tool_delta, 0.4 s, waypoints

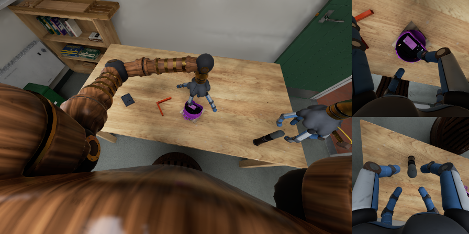R 578 562 193, 0 100 -1, -78 1 62, 81, tips 0 -50 179, 50 0 179, 0 50 179, -50 0 179. L 127 653 440, 0 100 1, 64 0 77, 58, tips 0 39 179, 146 0 157, 0 -39 179, -146 0 157. Base. Camera 834, 0 90 43, 100 0 0

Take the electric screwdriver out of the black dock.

R501506542499499500454t500522494i470500490m500469490r531500490 L500500500500500500501t500500500i499500501m500500500r500500500 B500500500
